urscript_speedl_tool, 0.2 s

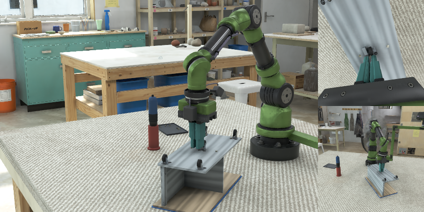R 100 391 1202, 1 100 5, 80 2 -60, 6. Camera 540, 0 23 97, 100 2 0

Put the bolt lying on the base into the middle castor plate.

speedl(in_tool([0.000, 0.000, 0.006, -0.04, 0.01, -0.01]), a=5)
rq_move(255)
